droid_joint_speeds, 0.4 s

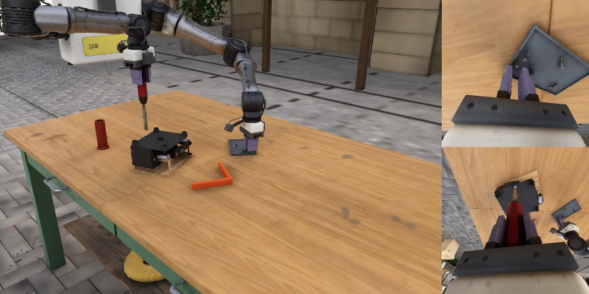R joints 99 22 -99 115 96 -81 70, 410 -19 1061, -1 0 -100, -38 93 1, 30. L joints 61 41 -86 71 74 -69 110, 576 319 789, 0 -1 -100, -98 21 0, 15. Torso joints 371. Base. Camera 1633 -539 1363, -76 52 -39, 57 82 -2

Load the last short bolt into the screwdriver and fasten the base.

[0.00, 0.00, 0.00, 0.00, 0.00, 0.00, 0.00, 1.00, -0.01, -0.01, 0.00, -0.03, 0.00, 0.01, -0.01, 0.84, 0.000, 0.000, 0.000, 0.000]
